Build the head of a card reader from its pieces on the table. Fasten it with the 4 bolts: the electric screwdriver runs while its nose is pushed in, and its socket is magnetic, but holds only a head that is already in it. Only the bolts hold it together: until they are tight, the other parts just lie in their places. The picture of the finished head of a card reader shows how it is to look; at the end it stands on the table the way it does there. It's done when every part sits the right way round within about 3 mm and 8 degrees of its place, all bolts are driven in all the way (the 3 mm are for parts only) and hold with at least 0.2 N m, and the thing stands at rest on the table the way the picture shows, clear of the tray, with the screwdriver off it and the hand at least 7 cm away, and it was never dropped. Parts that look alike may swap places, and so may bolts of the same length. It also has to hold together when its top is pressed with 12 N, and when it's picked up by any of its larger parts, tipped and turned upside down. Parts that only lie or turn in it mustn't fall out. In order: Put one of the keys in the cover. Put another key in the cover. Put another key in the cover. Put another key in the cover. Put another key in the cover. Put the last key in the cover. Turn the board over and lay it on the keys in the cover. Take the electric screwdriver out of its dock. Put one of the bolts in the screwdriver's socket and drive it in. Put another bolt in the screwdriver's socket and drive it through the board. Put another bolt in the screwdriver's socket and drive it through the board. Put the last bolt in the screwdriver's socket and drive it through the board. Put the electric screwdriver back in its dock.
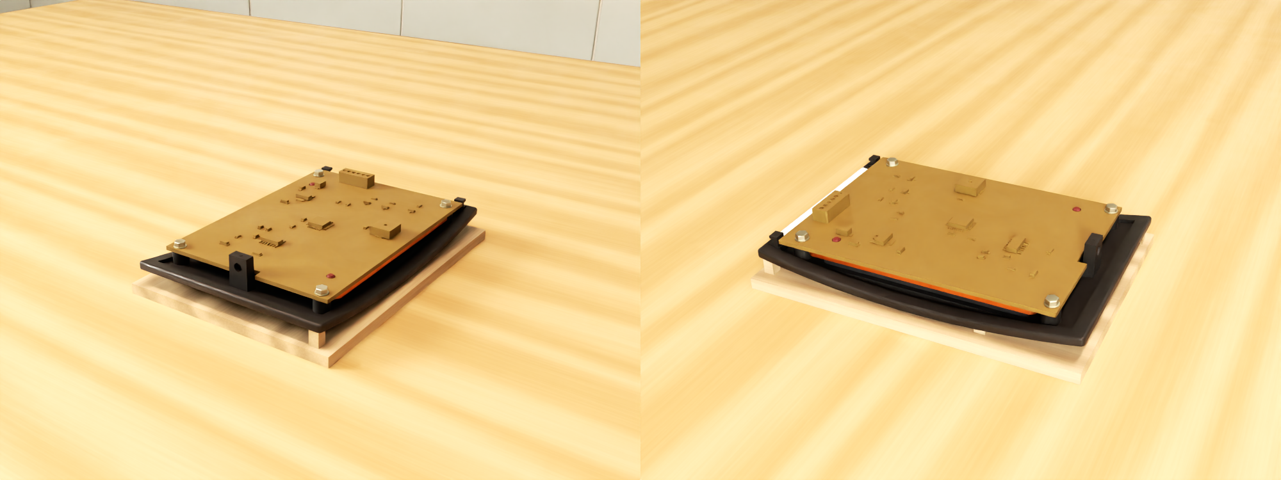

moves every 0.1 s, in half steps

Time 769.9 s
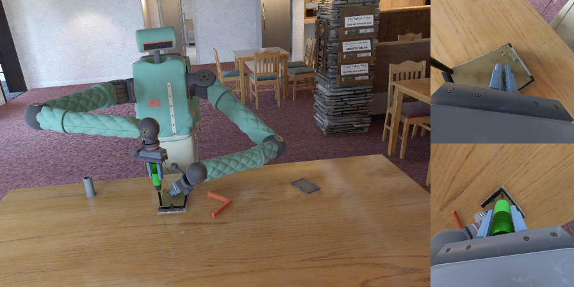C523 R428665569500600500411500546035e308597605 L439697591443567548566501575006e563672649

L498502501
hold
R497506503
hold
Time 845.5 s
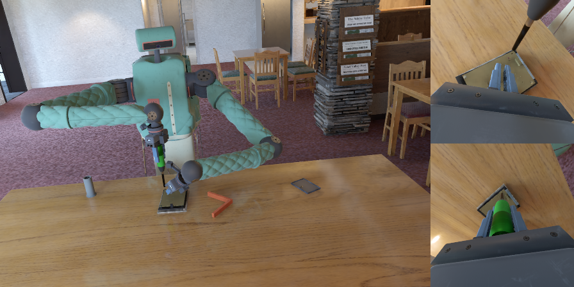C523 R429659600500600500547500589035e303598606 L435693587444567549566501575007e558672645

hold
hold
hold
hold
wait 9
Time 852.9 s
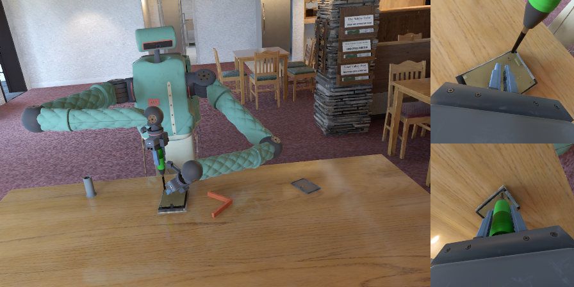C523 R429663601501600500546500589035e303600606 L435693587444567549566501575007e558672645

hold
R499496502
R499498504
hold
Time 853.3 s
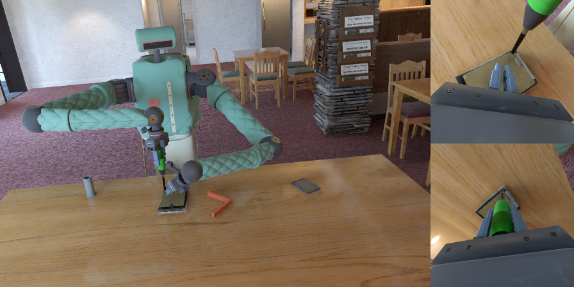C523 R429664601500600500547500588035e303600606 L435693587444567549566501575007e558672645

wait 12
L499500502
R499496504 L499502502
R499500504 L499506502
R499502502 L499510502
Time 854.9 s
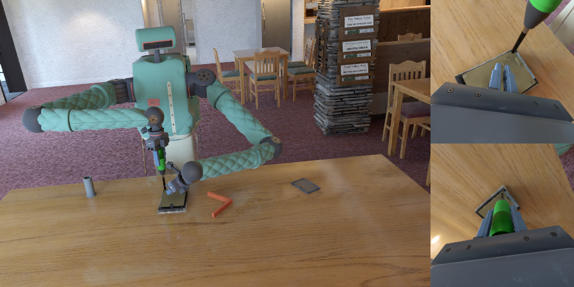C523 R429664601500600500547500588035e303600606 L435694587444567549566501575007e558673646

R499504502 L499512502
R499506502 L499508502
R498508501 L499506502
R498508501 L499504502
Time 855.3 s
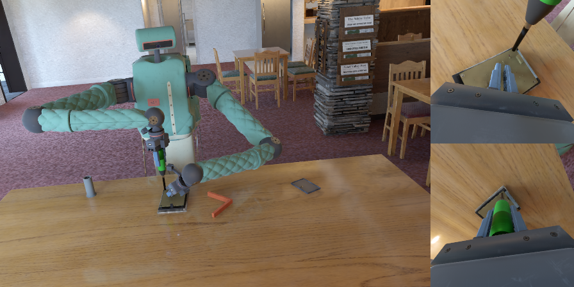C523 R429665601500600500547500589035e304601606 L435696588444567549566501575007e558674646

L500504500
R499506504 L500502500
hold
R499506502 L499500502
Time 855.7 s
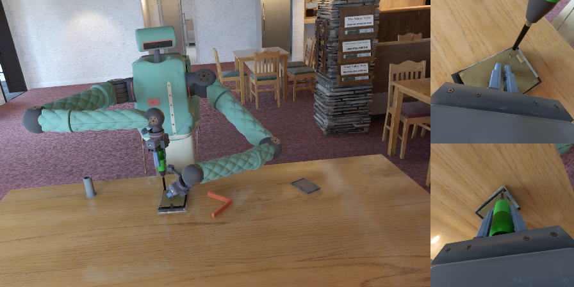C523 R429665601500600499547500588035e304601606 L436697587444567549566501575007e558674647

hold
hold
hold
hold
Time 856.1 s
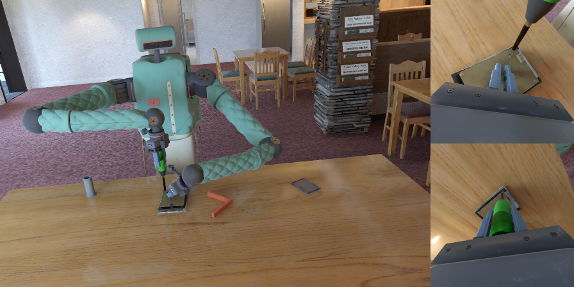C523 R429665601500600500547500589035e304601606 L436697587444567549566501575007e558674647

R498506501
hold
R499506504
R499506504
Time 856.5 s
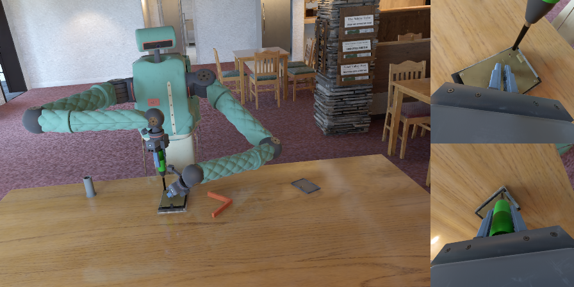C523 R429665601500600500547500589035e304601606 L436697587444567549566501575007e558674647

hold
R497506503
hold
R497508503
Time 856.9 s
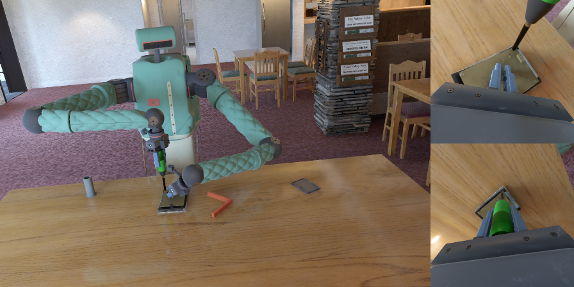C523 R429666601501600499547500589035e303601606 L436697587444567549566501575007e558674647

hold
R498508501
hold
hold
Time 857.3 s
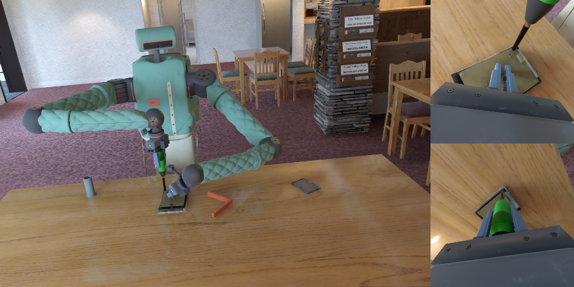C523 R429666601501600500546500589035e303602606 L436697587444567549566501575007e558674647

hold
hold
hold
hold
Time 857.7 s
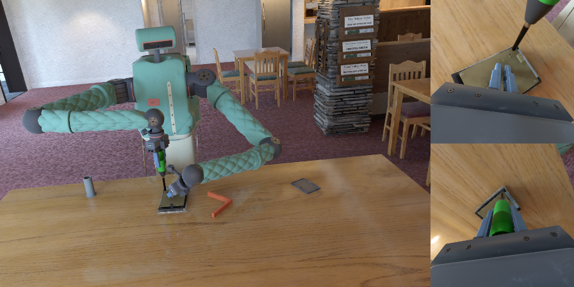C523 R429666601501600500546500589035e303602606 L436697587444567549566501575007e558674647

hold
hold
hold
hold
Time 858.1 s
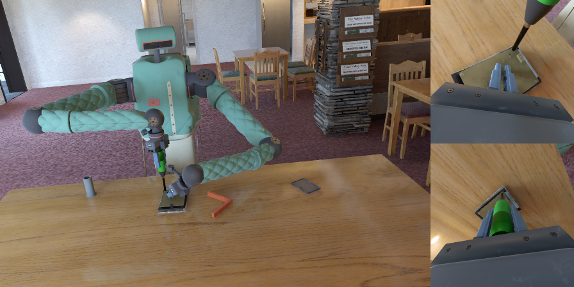C523 R429666601501600500546500589035e303602606 L436697587444567549566501575007e558674647

hold
hold
hold
hold
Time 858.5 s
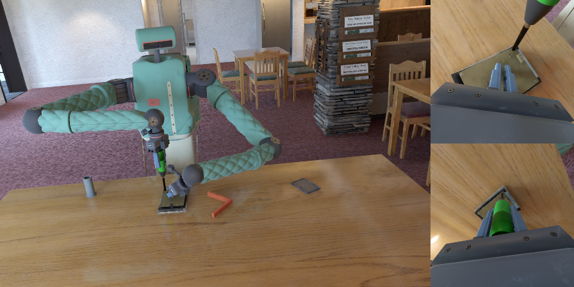C523 R429666601501600500546500589035e303602606 L436697587444567549566501575007e558674647

hold
hold
hold
hold
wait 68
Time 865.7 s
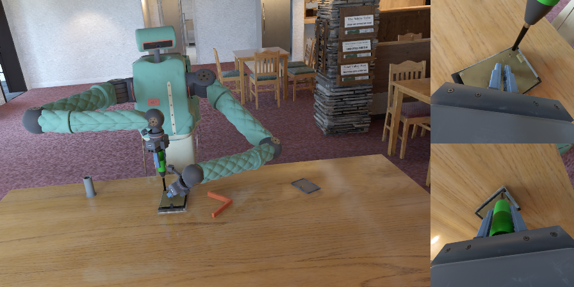C523 R429666601501600500547500589035e303602606 L436697587444567549566501575007e558674647

hold
hold
hold
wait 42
R499500504
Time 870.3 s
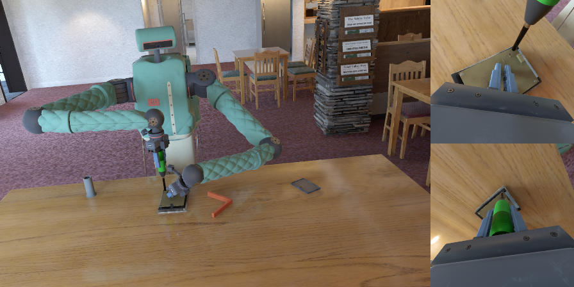C523 R429666601501600500547500589035e303602606 L436697587444567549566501575007e558674647

R499494502
R499486502
R498478501
R497470503
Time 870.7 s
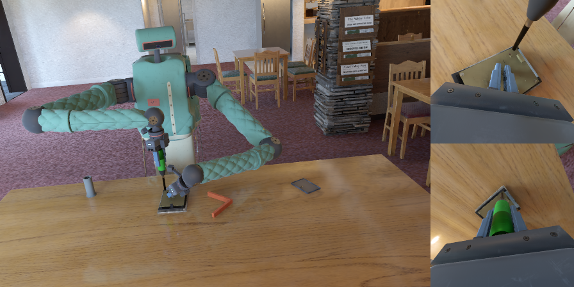C523 R429665601500600500547500589035e303601606 L436697587444567549566501575007e558674647

R494468500
R483470495499500498500 L502496501
R468468482497500495500 L506488500498502499500
R451454462495502490500e441488530 L515474506494504500500
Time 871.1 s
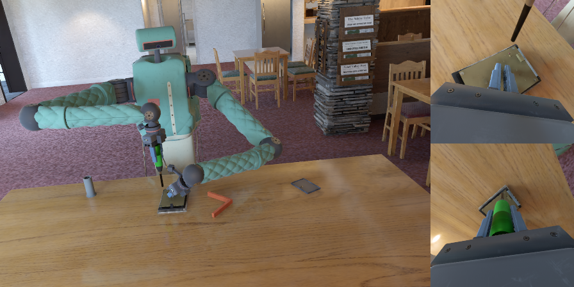C523 R426658599502600499547500588035e299598608 L436696587444567549567501575007e558673646

R444444444491500487500 L527466521487510502500
R451442431489500486500 L546462541478518504500
R467450421491500487500 L563466554473526507500
R491456412491500487500 L580466553469530507500
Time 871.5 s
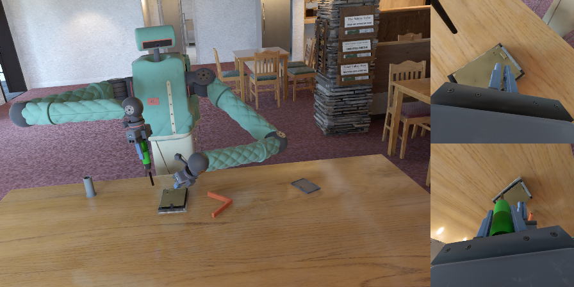C523 R416647585512599493547501588035e287596615 L446689594448572545575514565007e568668653

R510466409489500486500 L591472546469534507505
R530476419489500486500e523508486 L595480537469534505500
R546480428490500485500 L601486532469536505500
R563486443490500485500 L602486528471536506497e560464557
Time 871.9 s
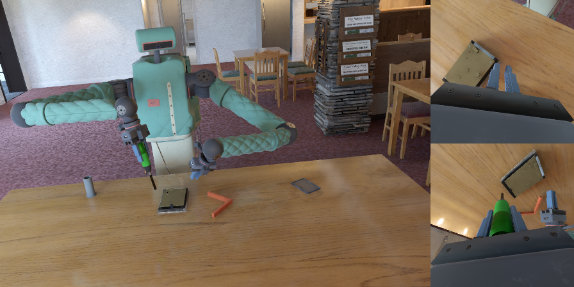C523 R421642567522597487547502588035e289597614 L466685603455580539587530539012e583662665

R574492461489500486500 L603484524472536504500
R579502486491500487500 L603490520472536502500
R574508503491500487500 L601492517473536500500
R555508512493500489500 L602494514473538500500
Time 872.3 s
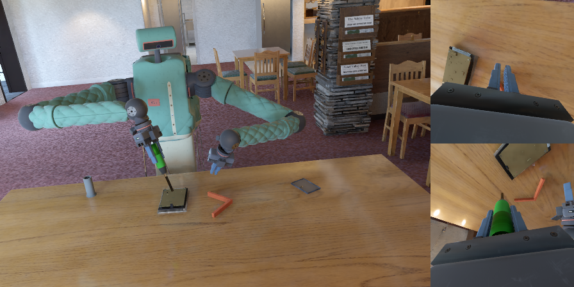C523 R437642561531593480547503588035e299599608 L489683607462587532592538507009e596652680

R533506514 L605496510475540501500
R514500510499500498500 L604498508475540499500
L601498505476538497500
L601500503478540498500
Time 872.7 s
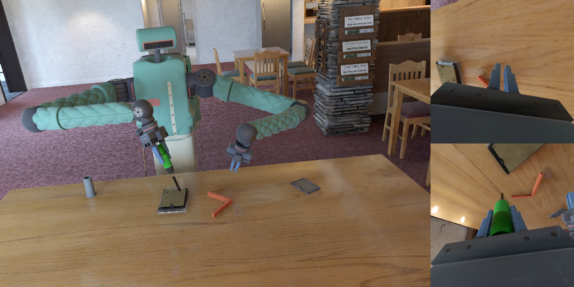C523 R442644563533592479547503588035e301601607 L512683609470592525589536473009e605642694

L604502500478540498500
L605504498478542496500
L602506495479542494500
L600508492481542494500
